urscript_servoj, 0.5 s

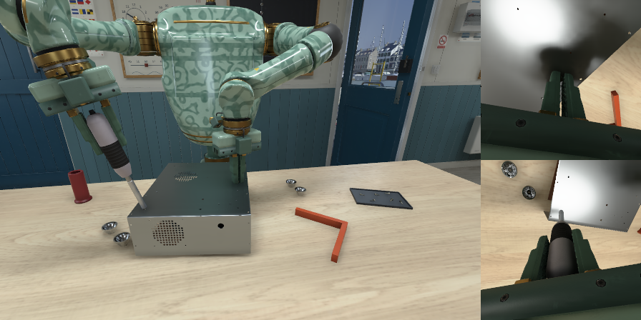R joints 91 36 -88 71 -111 100 -16, 559 -213 253, -8 24 -97, -32 91 25, 31. L joints 88 12 -111 84 108 -79 115, 461 32 120, 0 0 -100, -32 95 0, 5. Torso joints 370. Base. Camera 981 -32 364, -93 13 -35, 14 99 -1
servoj([1.5815, 0.6316, -1.5415, 1.2383, -1.9309, 1.7532, -0.2860]) # right
rq_move(184) # right
servoj([1.5425, 0.2068, -1.9354, 1.4613, 1.8802, -1.3834, 2.0153]) # left
rq_move(244) # left
set_torso([0.370])
set_base([0.000, 0.000, 0.0000])

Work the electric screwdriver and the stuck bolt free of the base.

servoj([1.5803, 0.6211, -1.5445, 1.2198, -1.9247, 1.7603, -0.2998]) # right
rq_move(255) # right
servoj([1.5221, 0.2020, -1.9389, 1.4402, 1.8637, -1.3686, 2.0004]) # left
rq_move(248) # left
set_base([0.000, 0.000, 0.0003])
